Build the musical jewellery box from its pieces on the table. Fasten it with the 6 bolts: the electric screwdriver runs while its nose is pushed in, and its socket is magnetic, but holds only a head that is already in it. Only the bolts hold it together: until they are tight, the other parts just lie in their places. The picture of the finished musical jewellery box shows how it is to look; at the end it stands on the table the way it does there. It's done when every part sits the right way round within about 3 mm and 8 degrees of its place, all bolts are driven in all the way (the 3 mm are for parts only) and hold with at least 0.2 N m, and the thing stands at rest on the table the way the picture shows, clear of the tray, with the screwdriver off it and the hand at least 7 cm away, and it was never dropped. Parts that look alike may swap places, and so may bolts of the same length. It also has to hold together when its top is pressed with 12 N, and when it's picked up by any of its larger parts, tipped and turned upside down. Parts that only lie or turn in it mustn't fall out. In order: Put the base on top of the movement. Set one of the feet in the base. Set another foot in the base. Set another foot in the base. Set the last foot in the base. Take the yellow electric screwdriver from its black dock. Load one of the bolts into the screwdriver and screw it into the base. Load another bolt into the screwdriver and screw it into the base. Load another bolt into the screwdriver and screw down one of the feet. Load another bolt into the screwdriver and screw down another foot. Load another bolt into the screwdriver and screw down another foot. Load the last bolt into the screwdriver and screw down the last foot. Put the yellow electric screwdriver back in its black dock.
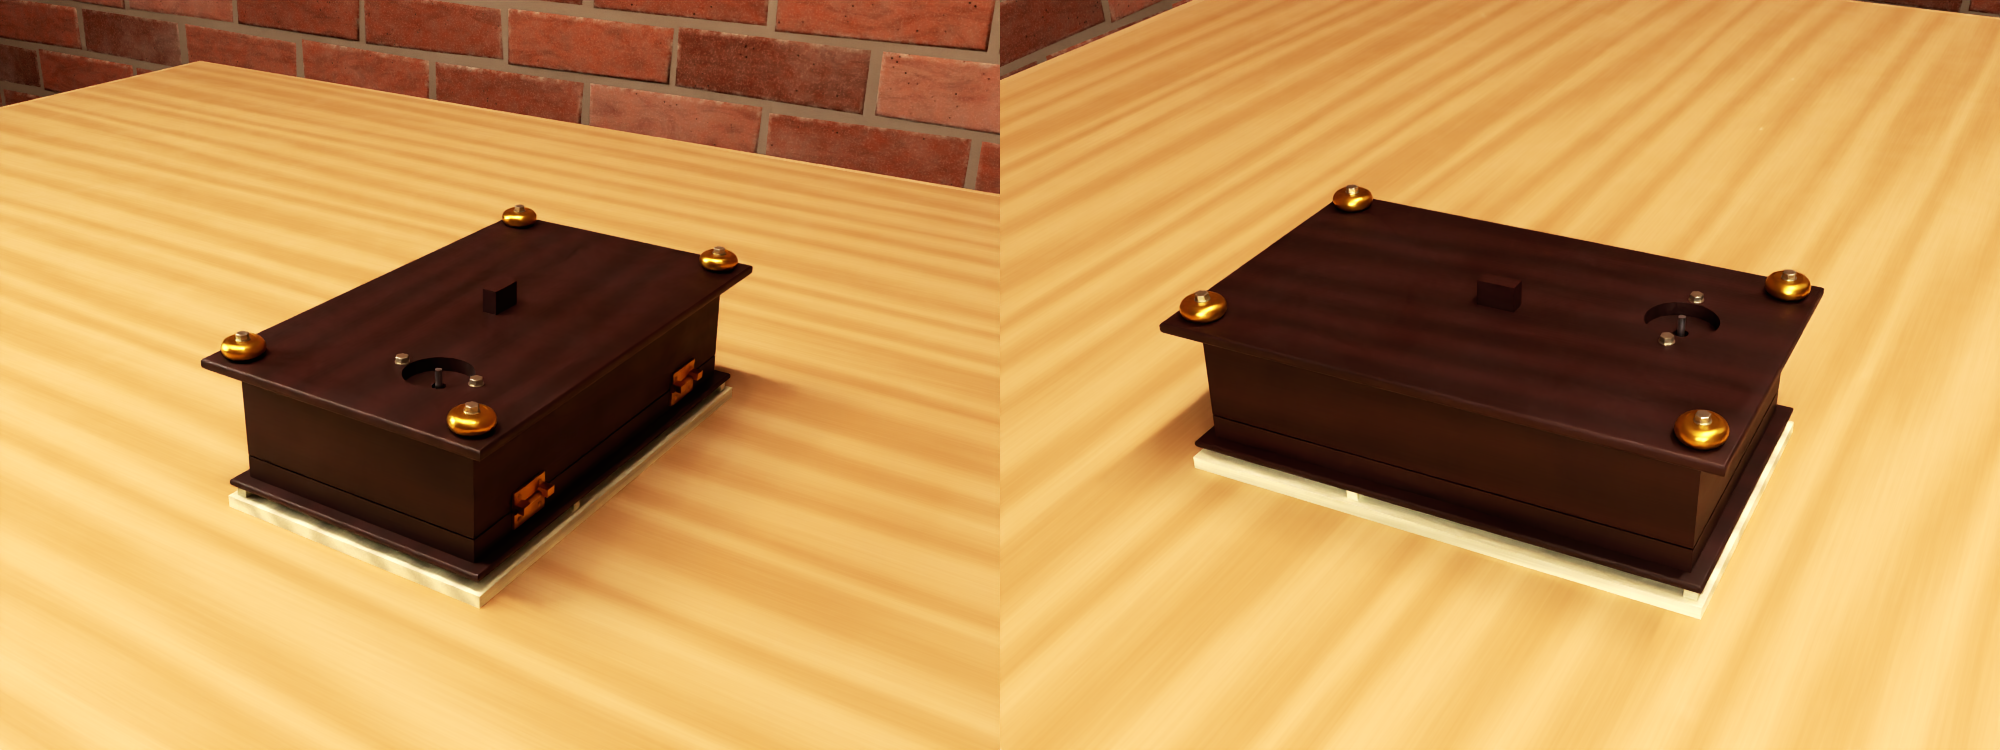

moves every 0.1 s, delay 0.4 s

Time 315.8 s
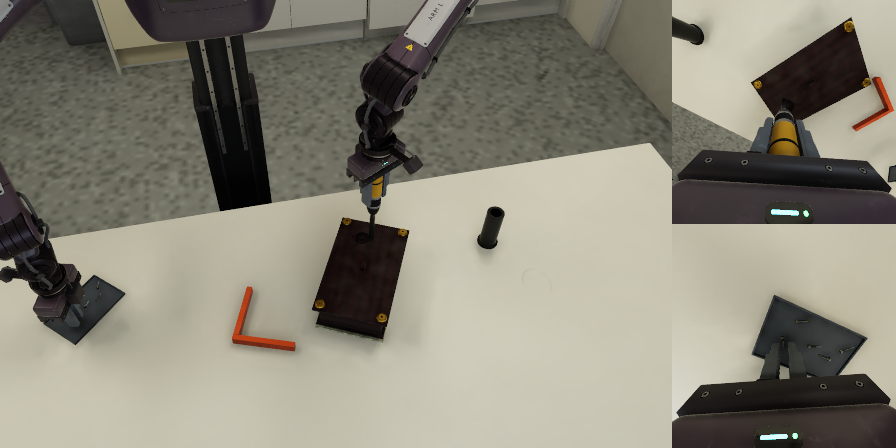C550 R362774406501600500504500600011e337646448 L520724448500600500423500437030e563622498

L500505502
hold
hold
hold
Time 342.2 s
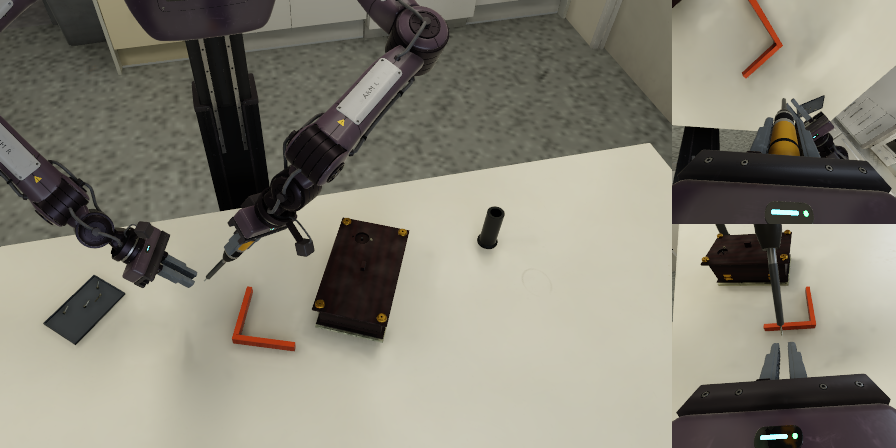C550 R424749416571570492485504401011e333638448 L457718414444583505435460436030e539643470

R463501504516532513500 L537491525499500488500e518483514
R463502504515533512500e494492506 L536492525499500488500e516477512
R462503503513534512500 L536494526499500487500e515474512
R462505503510534512500 L536495526499500488500
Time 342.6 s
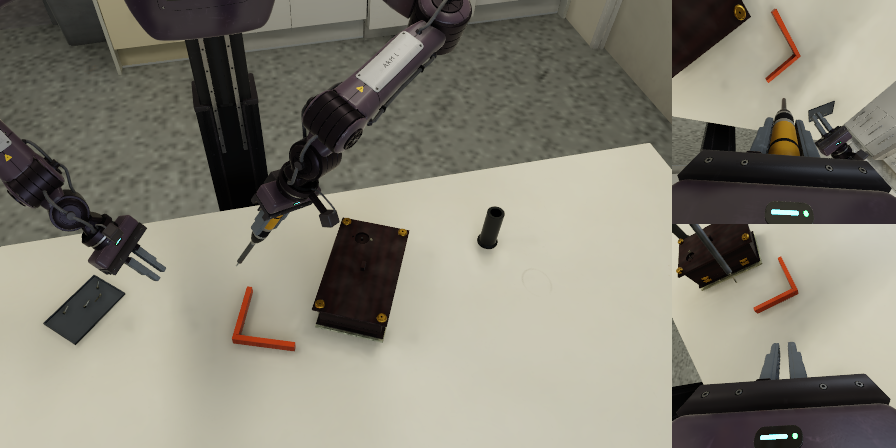C550 R407747417555583488448523418011e325632454 L471712423457590504429469436030e549636477

R463508504508535511500 L537496526499500488500e512483515
R464511504506535511500 L537497526499500487500e510479513
R466516503504536511500 L536499527499501488500e509481514
R471521503502536511500 L534502526500500489500e508486515
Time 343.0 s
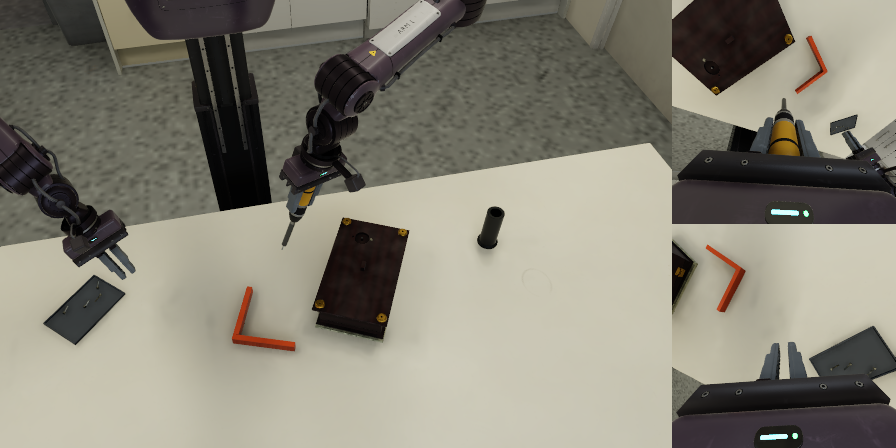C550 R390748418531594485411523461011e322630458 L488709434476597502425482437030e556626484

R478527503500532510500 L527508521500500492500
R484533502499527508500 L518514516500500496500
R491532502499518505500 L510516509
R497525501499507502500 L503514503
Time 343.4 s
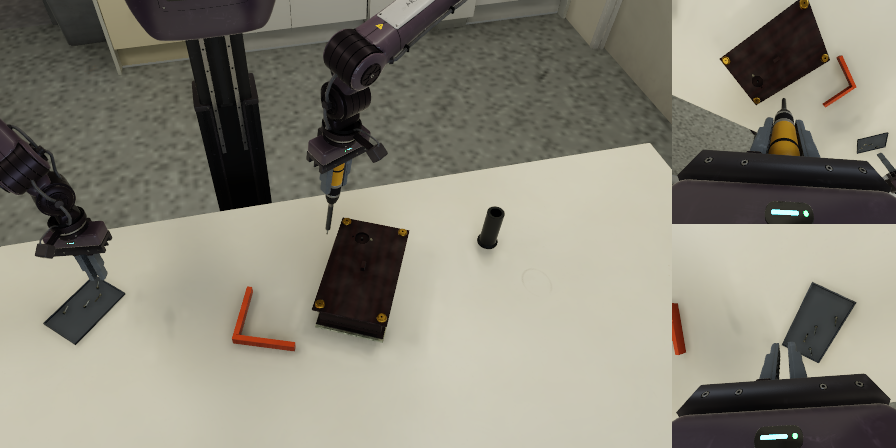C550 R374755420506598483402509516011e324632456 L504709445494600500422496437030e561618492

R499518501 L499511501
R500513501 L499508502
R500507501 L500504501
hold
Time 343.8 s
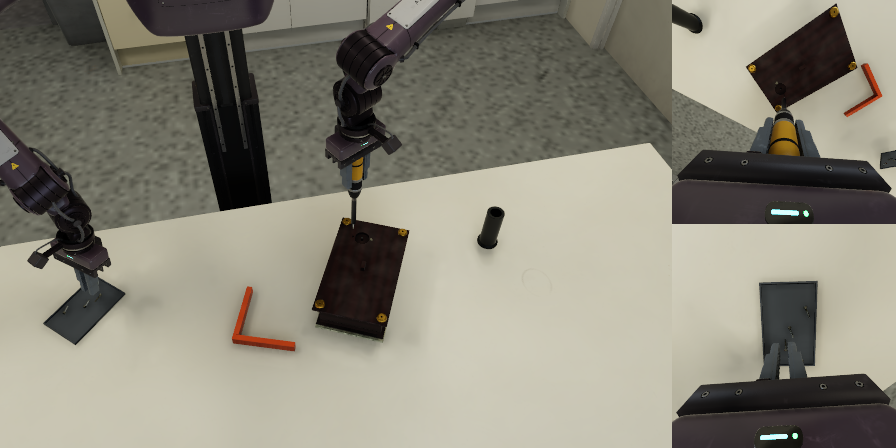C550 R369768420490598483412500548011e331641452 L511715450500600500423500437030e562620495

hold
hold
hold
hold
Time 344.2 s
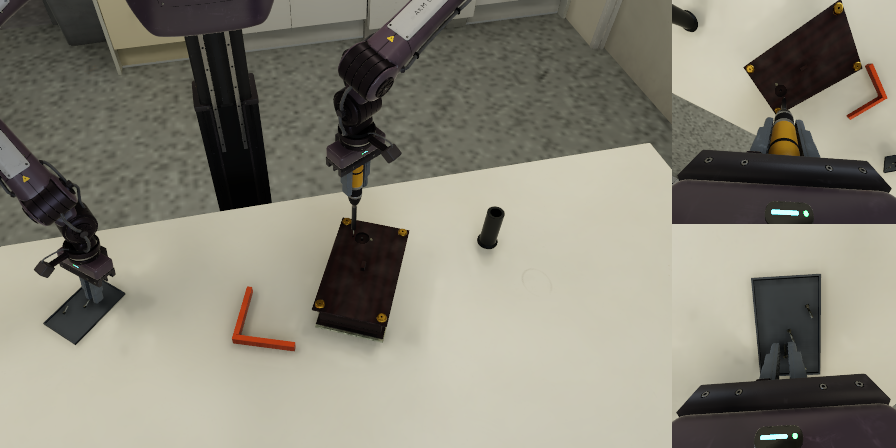C550 R368774420490598483412500548011e333643451 L511719450500600500423500437030e562621495

hold
hold
hold
hold
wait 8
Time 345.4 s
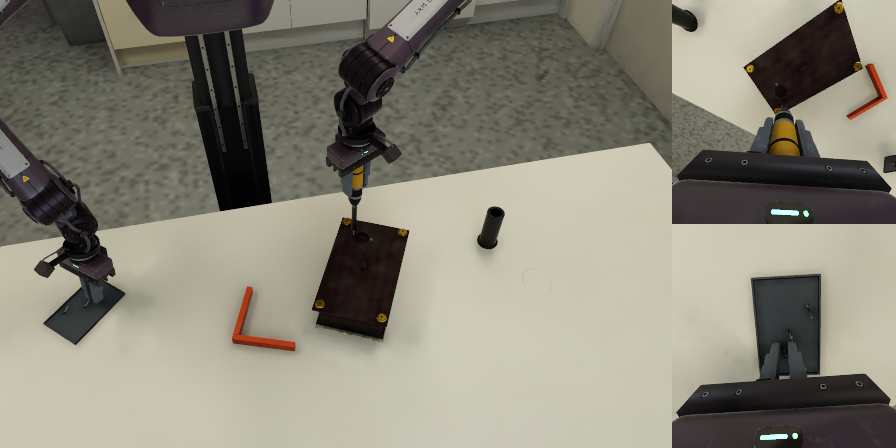C550 R368773420490598483412500548011e333643451 L511719450500600500423500437030e562621495

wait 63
L499500500
L499501500
L499501500
L500501501
hold
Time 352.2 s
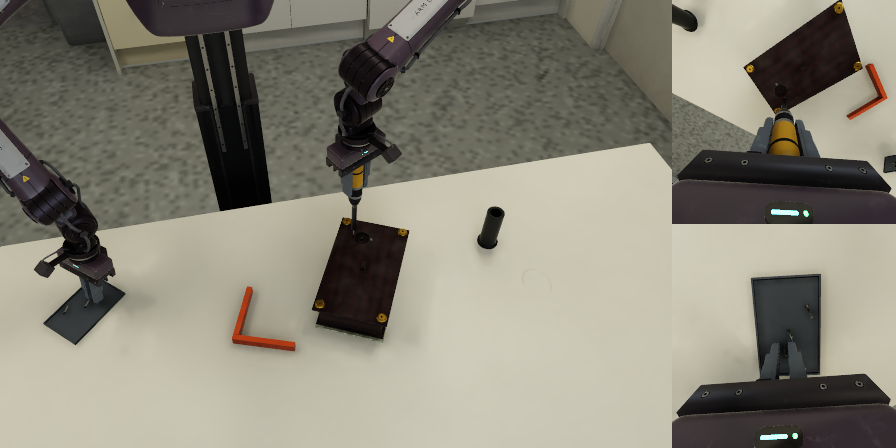C550 R368773420490598483412500548011e333643451 L510719450500600500423500437030e562621495

L500500501
L500500501
L500501501
L500501501
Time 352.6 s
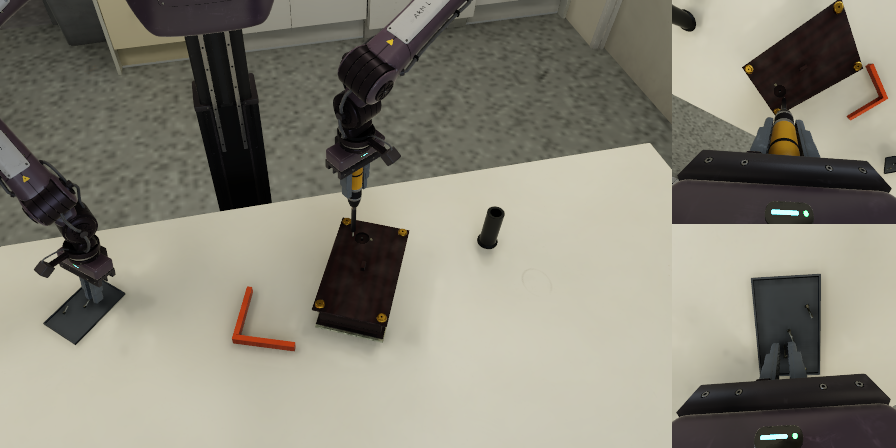C550 R368773420490598483412500548011e333643451 L510720450500600500423500437030e562622494

L499501501
L500502501
L500502501
L500502501
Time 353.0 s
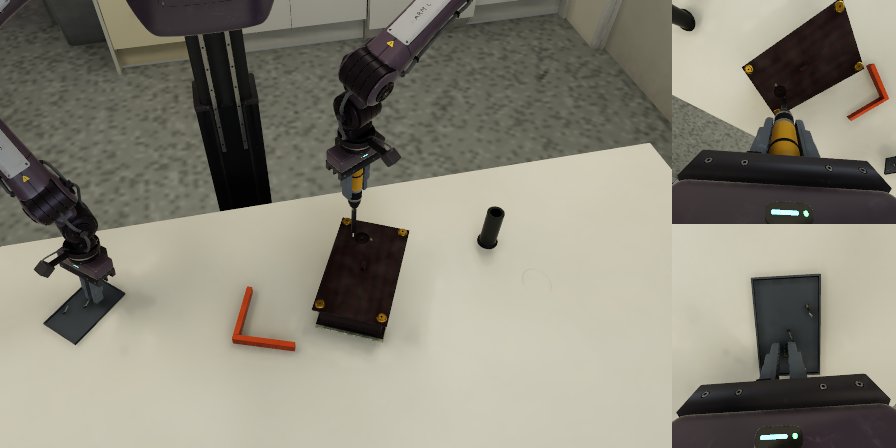C550 R368773420490598483412500548011e333643451 L510721450500600500423500437030e562622494

L500502501
hold
hold
hold
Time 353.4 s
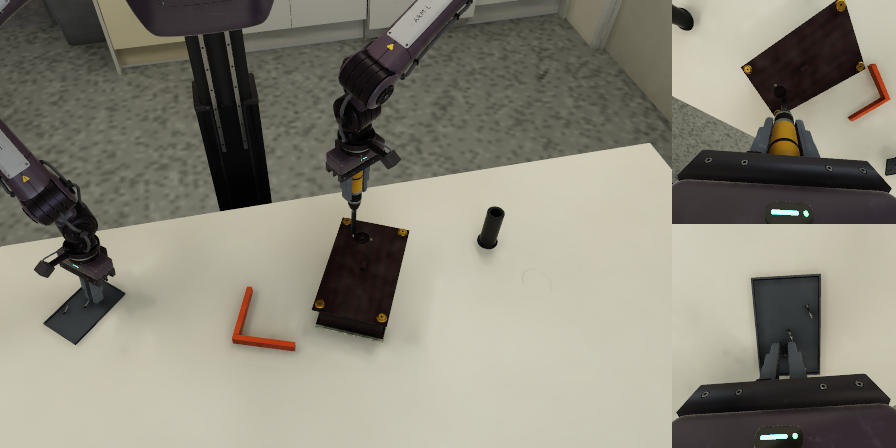C550 R368773420490598483412500548011e333643451 L510722450500600500423500437030e561623494

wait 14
L500501501
L500504501
L500505501
L500506501
hold
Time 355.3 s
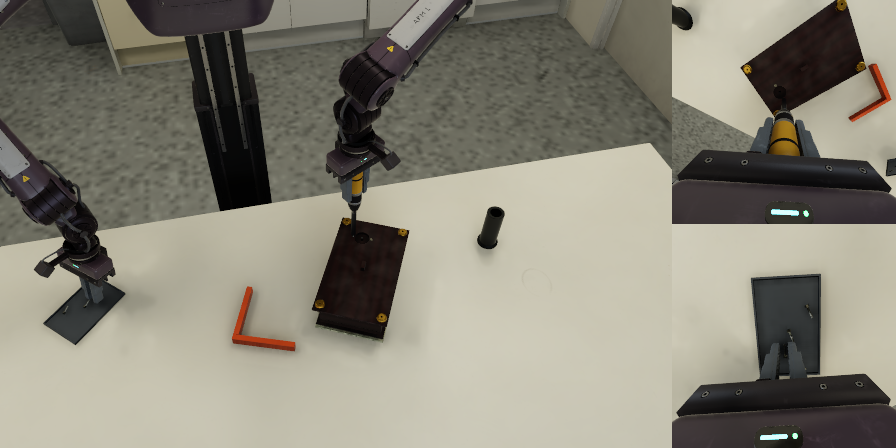C550 R368773420490598483412500548011e333643451 L510723450500600500422500437030e561623494

L500504501
hold
L500505502
hold
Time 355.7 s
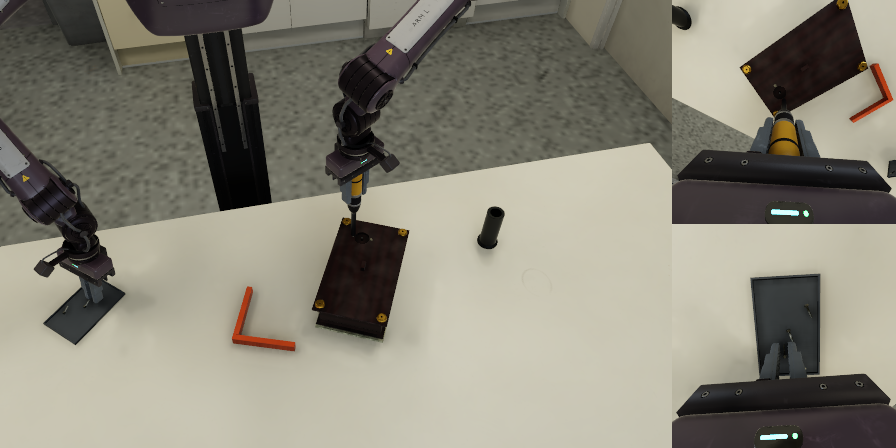C550 R368773420490598483412500548011e333643451 L510724450500600501422500437030e561624493

hold
hold
L501504501
Le500516507
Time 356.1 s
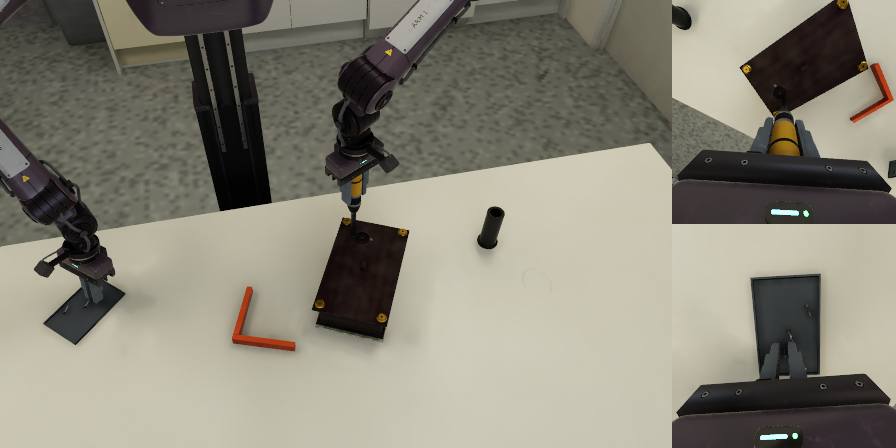C550 R368773420490598483412500548011e333643451 L510724450500600500422501437030e561624493

L501505502
L501505502
hold
hold
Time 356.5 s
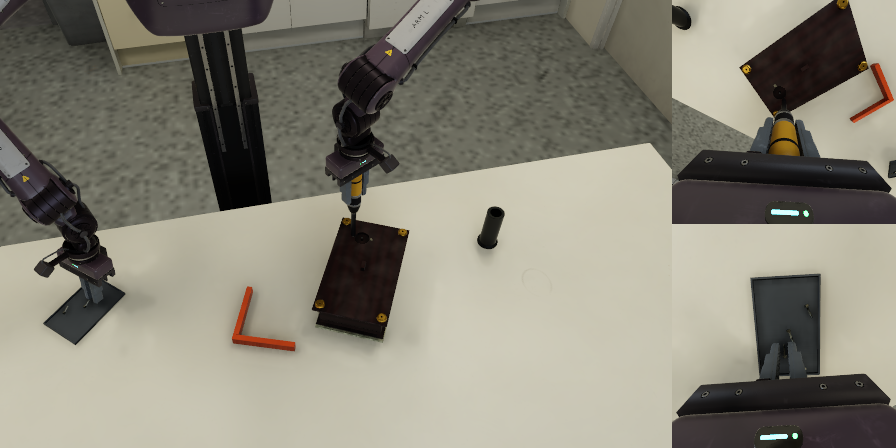C550 R368774420490598483412500548011e333643451 L510724450500600501422501437030e561626494

L500505502
L500506502
hold
hold
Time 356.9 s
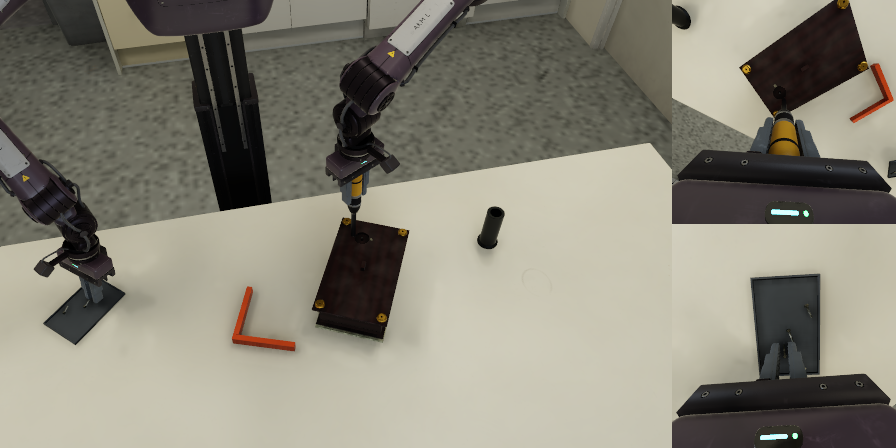C550 R368773420490598482412500548011e333643451 L510725450500600501423500437030e561628495

hold
hold
hold
hold
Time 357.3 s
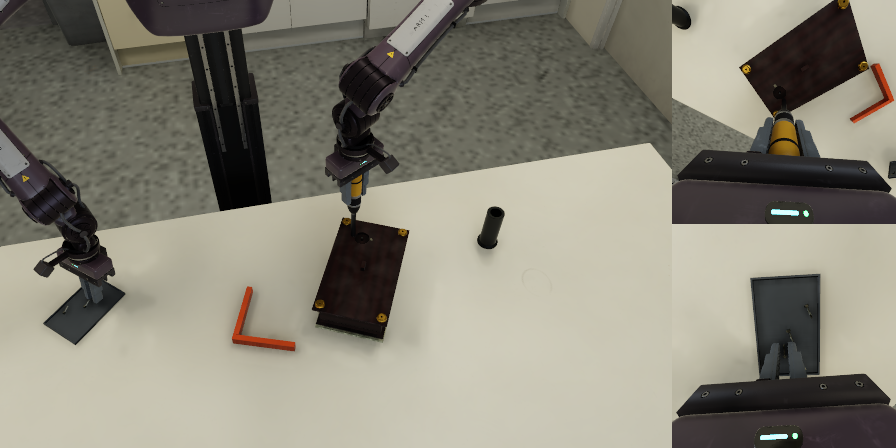C550 R368773420490598483412500548011e333643451 L510725450500600501423501437030e561628495

hold
L501506502
hold
hold
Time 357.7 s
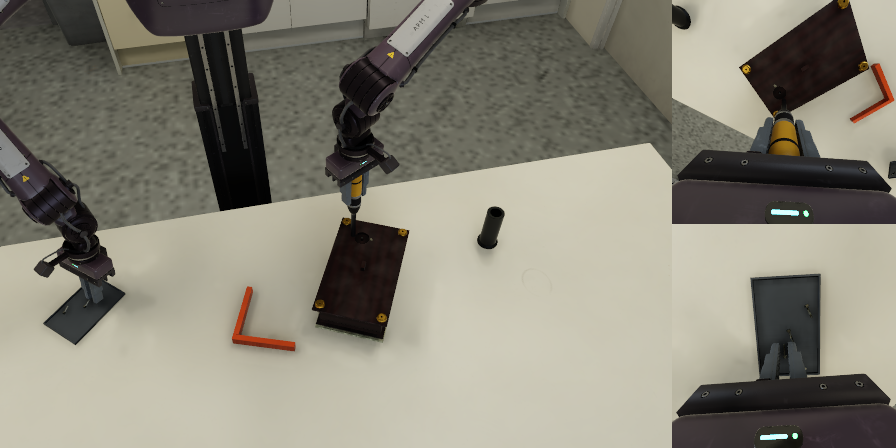C550 R368773420490598483412500548011e333643451 L510725450500600501422501437030e561628495

hold
hold
R501501500
R501504500500501500500
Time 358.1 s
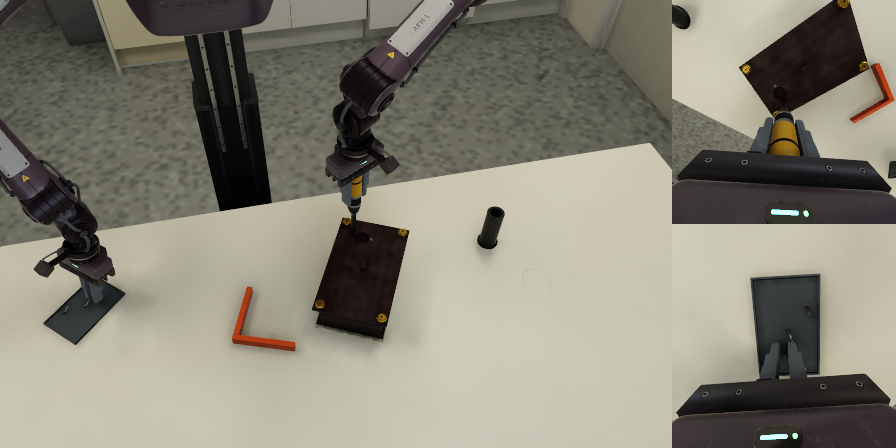C550 R368773420490598483412500548011e333643451 L510725450500600500422500437030e561628495

R500504500 L500506502
R501503500
R501503501
R500503501
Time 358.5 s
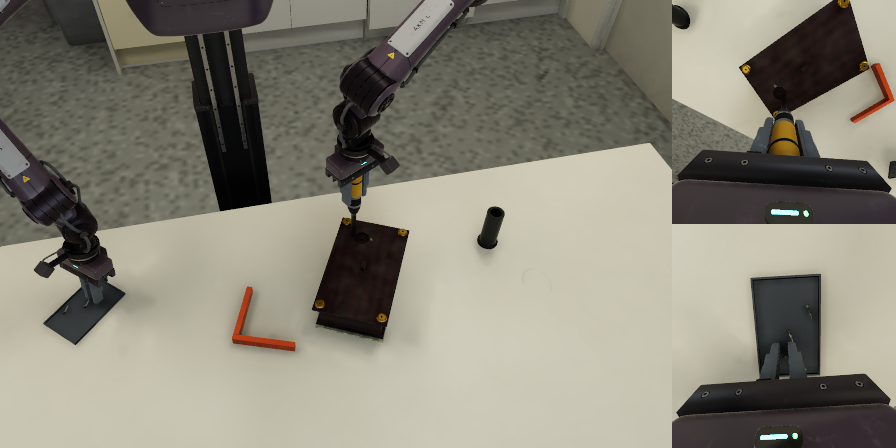C550 R368774420490598483413500549011e334644451 L510725450500600501422500437030e561628495

hold
R500501500499500501489
L500506501
R500501501500500500500
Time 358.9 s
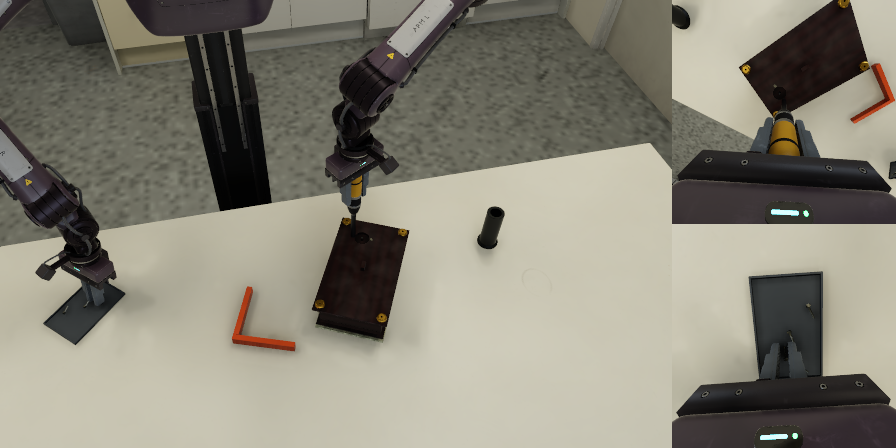C550 R368776420490598483413500549011e335645451 L510725450500600500422501437030e561628495

hold
hold
hold
hold
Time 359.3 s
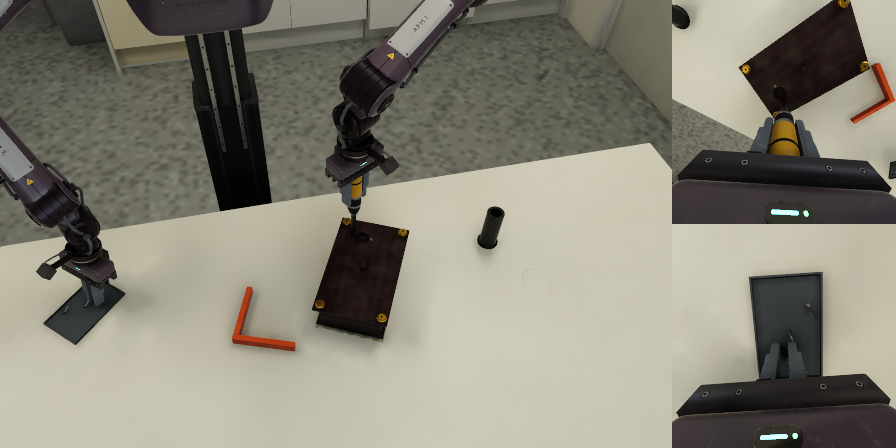C550 R368776420490598482413500549011e335645451 L510725450500600501422501437030e561628494

hold
hold
L501506502
hold
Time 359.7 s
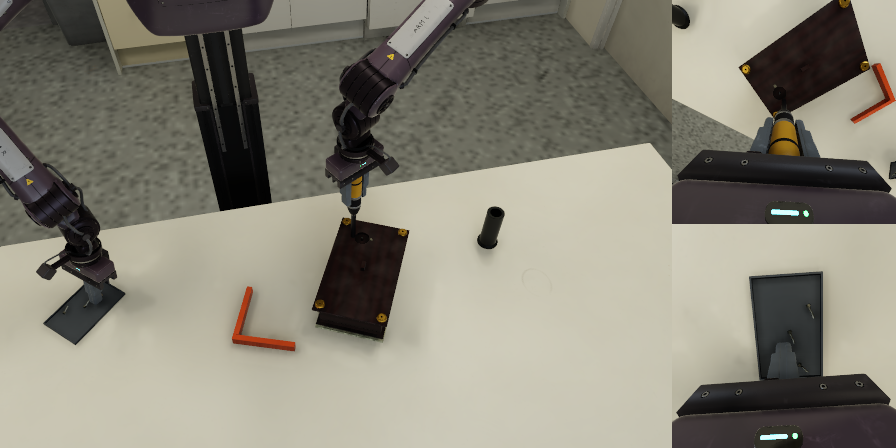C550 R368776420490598482413500549000e335645451 L510726450500600501423501436030e561628494

hold
L500506501
hold
hold
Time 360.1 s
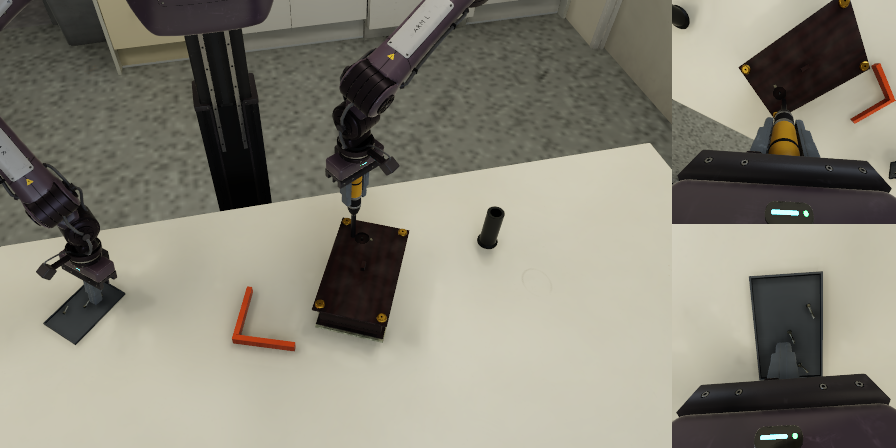C550 R368776420490598482413500549000e335645451 L510726450500600500422500437030e561628495

hold
R500501500
hold
hold
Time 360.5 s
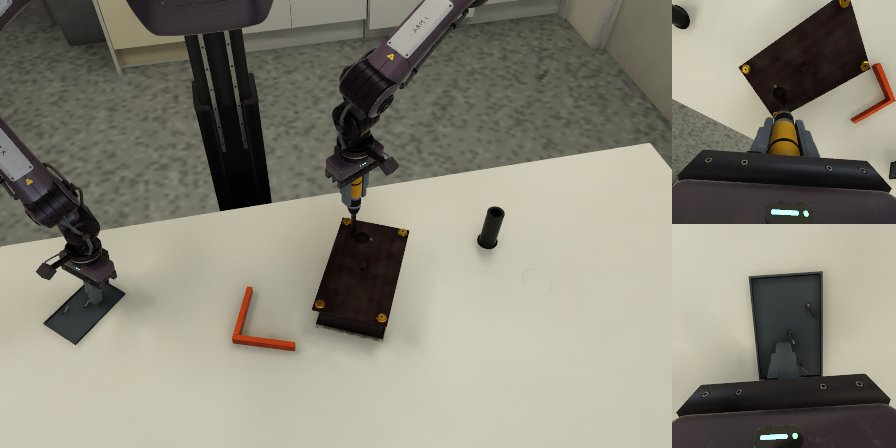C550 R368776420490598482413500549000e335645451 L510726450500600501422501437030e561628494

hold
hold
hold
hold
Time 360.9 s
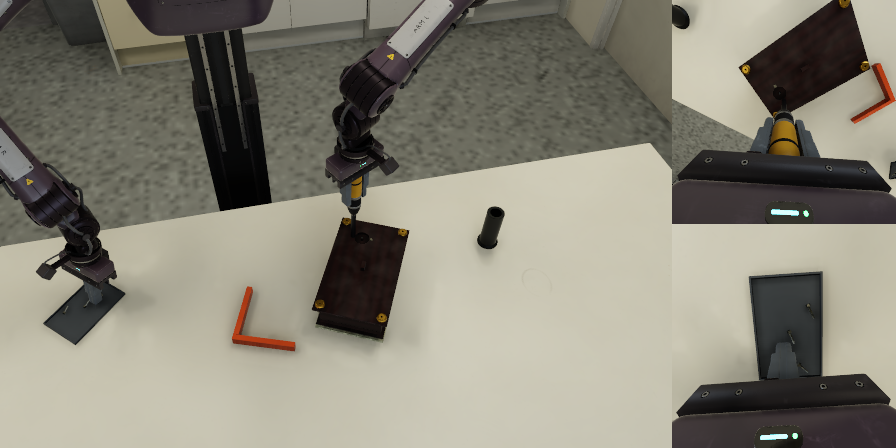C550 R368776420490598482413500549000e335645451 L510726450500600501422501437030e561628494

hold
hold
hold
hold
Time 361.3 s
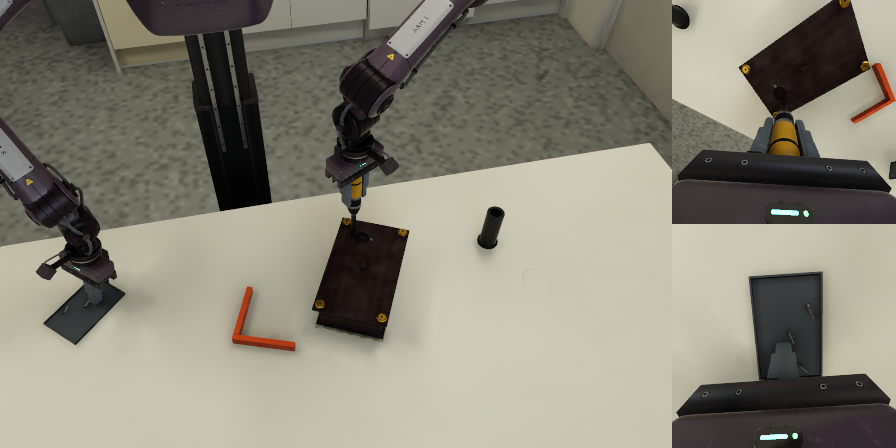C550 R368776420490598482413500549000e335645451 L510726450500600501422501437030e561628494

hold
hold
hold
hold
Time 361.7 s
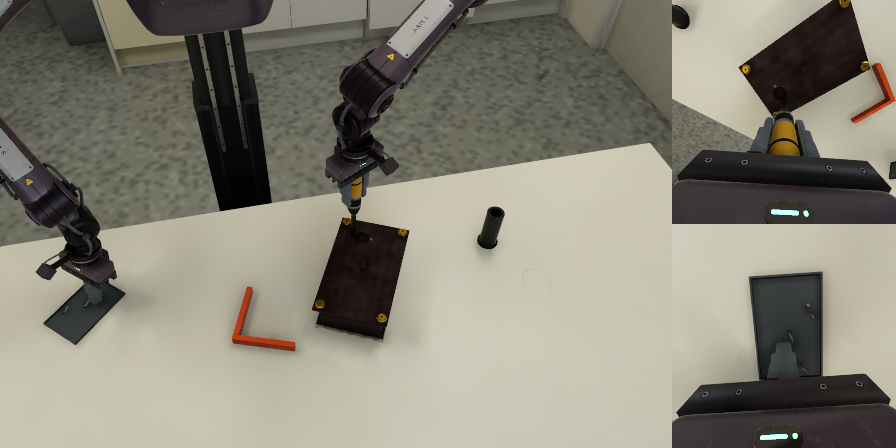C550 R368776420490598482413500549000e335645451 L510726450500600501422501437030e561628494

hold
hold
hold
hold
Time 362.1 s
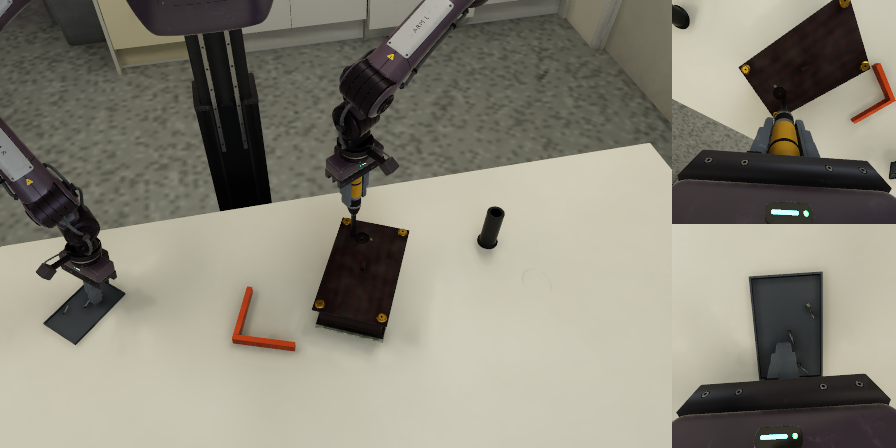C550 R368776420490598482413500549000e335645451 L510726450500600501422501437030e561628494

hold
hold
hold
hold
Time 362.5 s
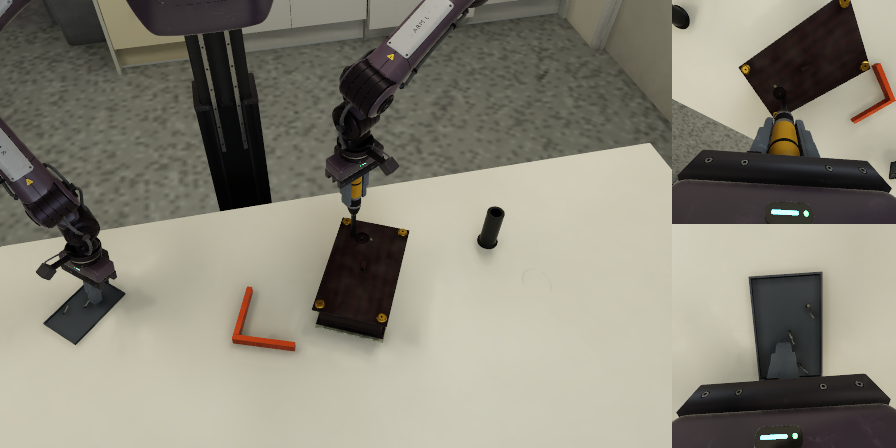C550 R368776420490598482413500549000e335645451 L510726450500600501422501437030e561628494

hold
hold
hold
hold
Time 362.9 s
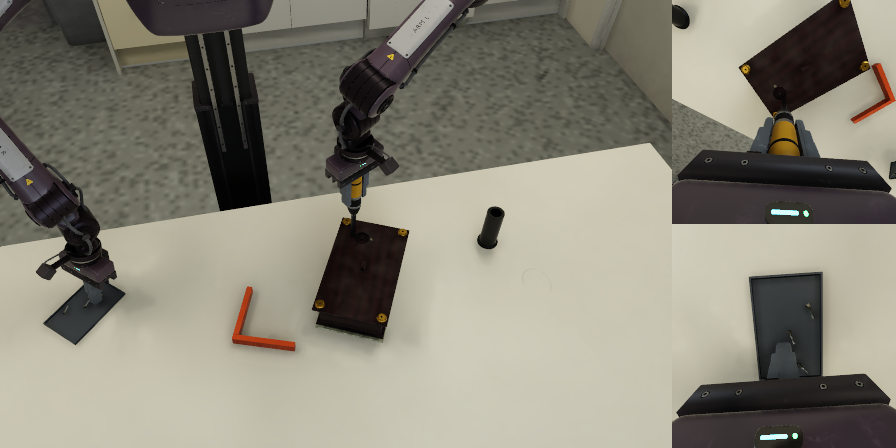C550 R368776420490598482413500549000e335645451 L510726450500600501422501437030e561628494

hold
hold
hold
hold
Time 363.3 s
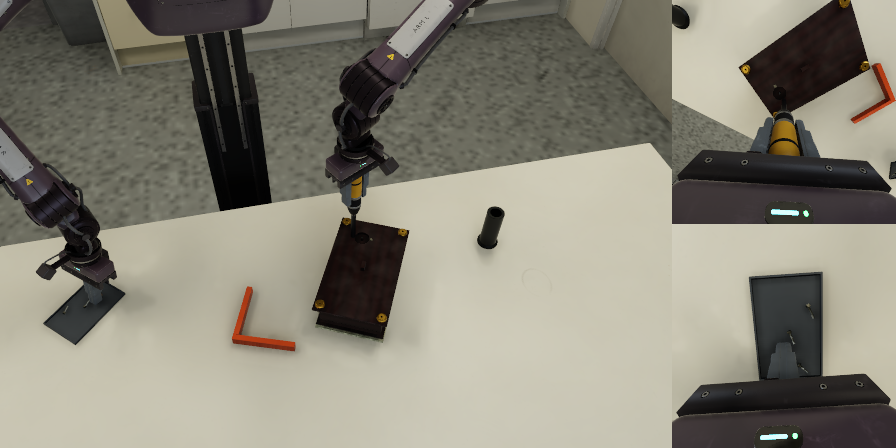C550 R368776420490598482413500549000e335645451 L510726450500600501422501437030e561628494

hold
hold
hold
hold
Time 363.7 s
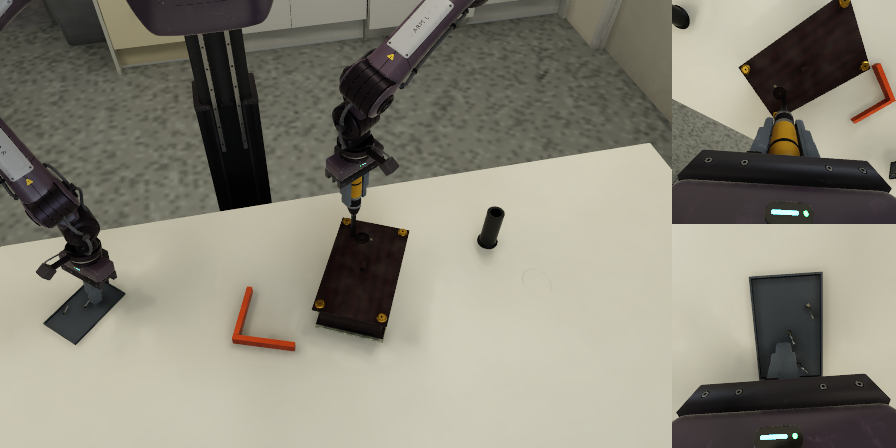C550 R368776420490598482413500549000e335645451 L510726450500600501422501437030e561628494

hold
hold
hold
hold
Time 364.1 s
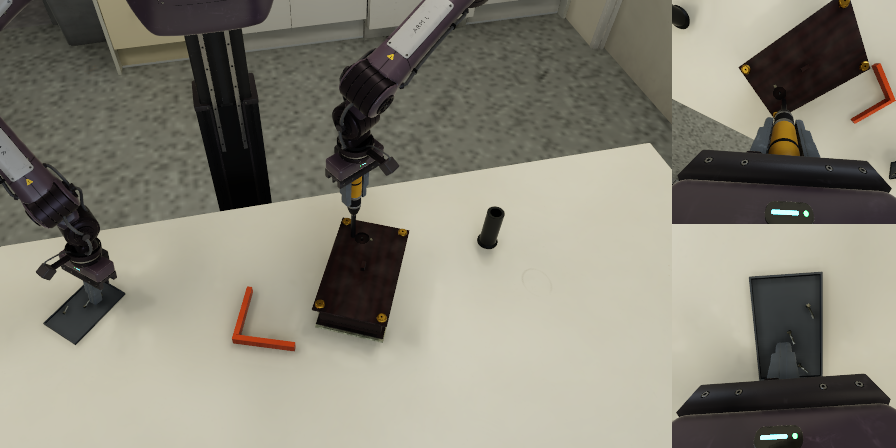C550 R368776420490598482413500549000e335645451 L510726450500600501422501437030e561628494

hold
hold
hold
hold
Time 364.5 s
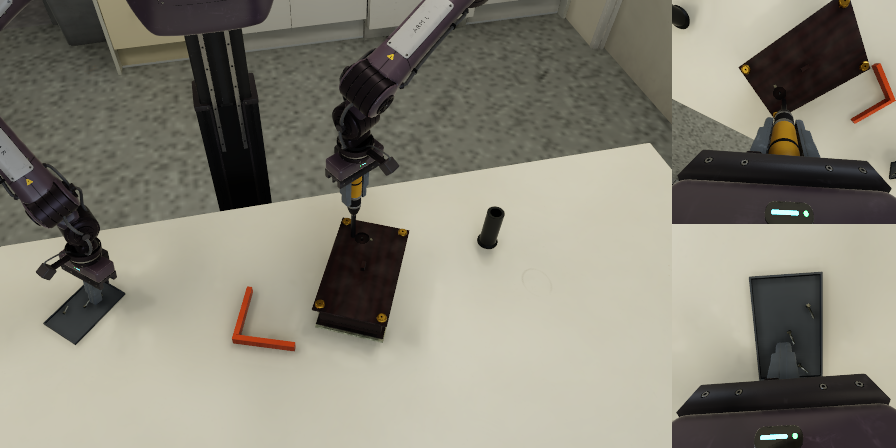C550 R368776420490598482413500549000e335645451 L510726450500600501422501437030e561628494

hold
hold
hold
hold
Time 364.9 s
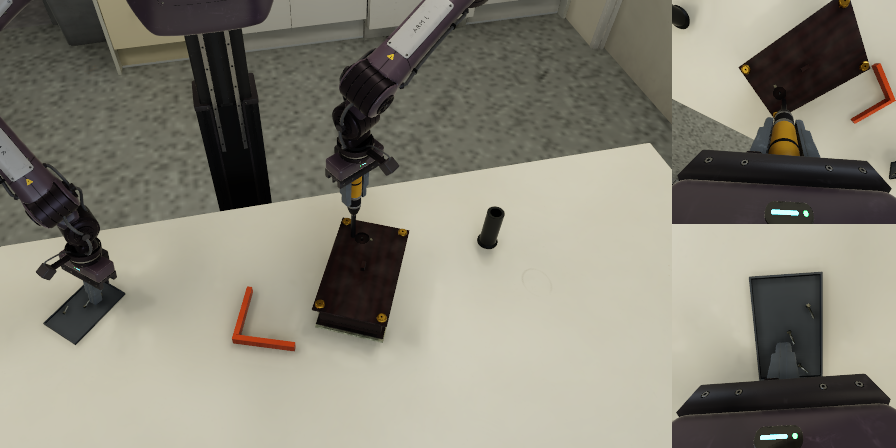C550 R368776420490598482413500549000e335645451 L510726450500600501422501437030e561628494

hold
hold
hold
hold
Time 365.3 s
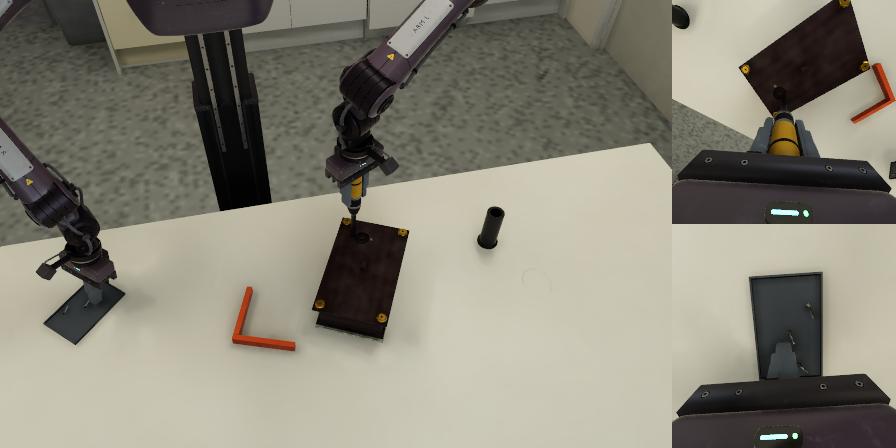C550 R368776420490598482413500549000e335645451 L510726450500600501422501437030e561628494

hold
hold
hold
hold
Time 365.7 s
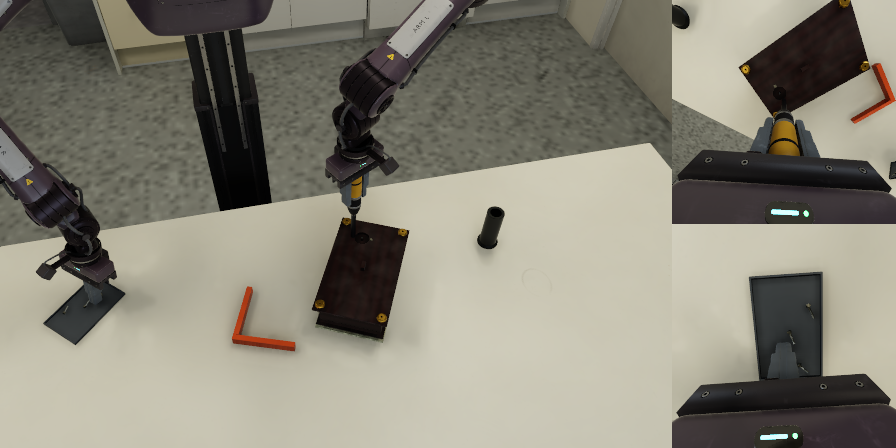C550 R368776420490598482413500549000e335645451 L510726450500600501422501437030e561628494

hold
hold
hold
hold
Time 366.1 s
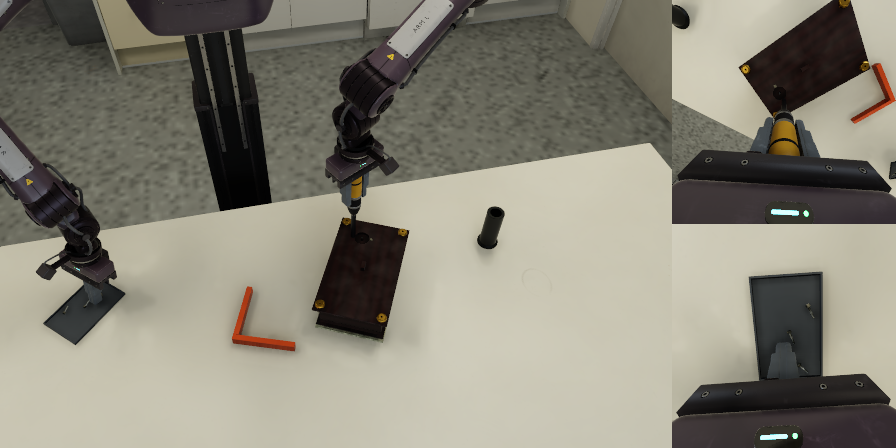C550 R368776420490598482413500549000e335645451 L510726450500600501422501437030e561628494

hold
hold
hold
hold
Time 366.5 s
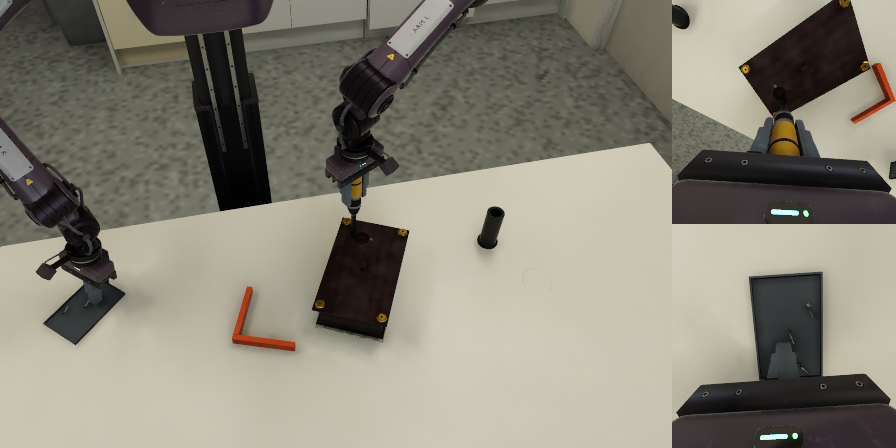C550 R368776420490598482413500549000e335645451 L510726450500600501422501437030e561628494

hold
hold
hold
hold
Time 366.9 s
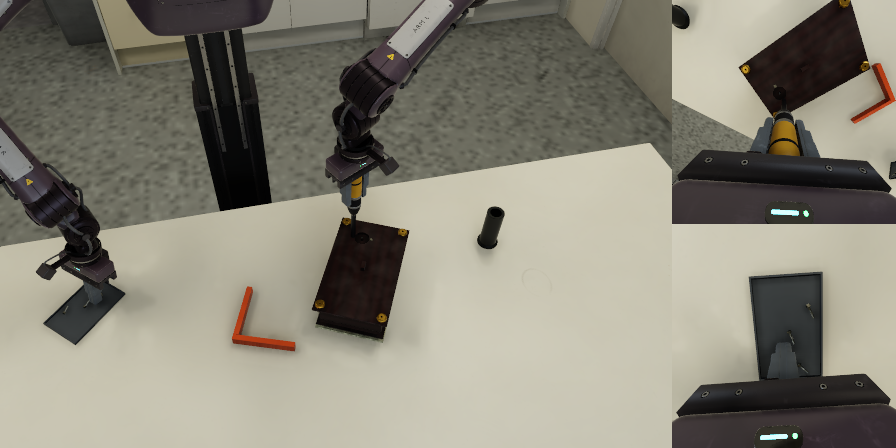C550 R368776420490598482413500549000e335645451 L510726450500600501422501437030e561628494

hold
hold
hold
hold
